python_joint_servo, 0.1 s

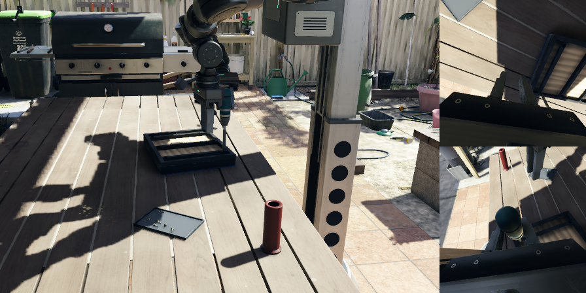R joints 61 17 -103 120 -27 -29 -113, 296 106 200, -6 77 -64, 100 8 1, 36. L joints 85 44 -113 129 -71 -19 7, 368 281 181, 0 0 -100, 25 -97 0, 28. Torso joints 856. Base. Camera 453 1439 543, -10 -93 -34, -99 10 2
right.servo_j([1.062, 0.292, -1.791, 2.090, -0.466, -0.500, -1.976])
right.gripper.move(0.036)
left.servo_j([1.486, 0.762, -1.976, 2.249, -1.236, -0.331, 0.125])
left.gripper.move(0.028)
torso.move(0.856)
base.move(0.000, 0.000, 0.000)

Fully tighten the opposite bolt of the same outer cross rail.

right.servo_j([1.068, 0.292, -1.787, 2.106, -0.471, -0.516, -1.959])
right.gripper.move(0.000)
left.servo_j([1.487, 0.760, -1.977, 2.252, -1.237, -0.332, 0.130])
